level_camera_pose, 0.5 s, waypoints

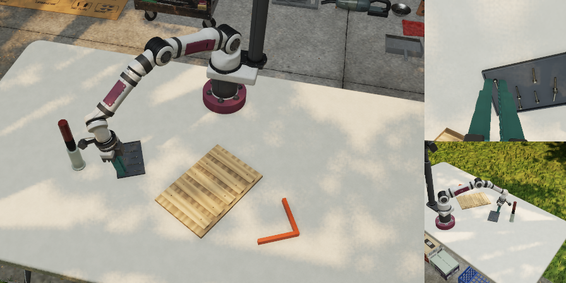R -296 1219 870, 17 98 -2, 12 0 99, 8. Camera 1241, 1 77 63, 100 -1 0
R426805467517598498512500599008

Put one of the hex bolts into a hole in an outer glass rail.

R426806469517598498512500599009
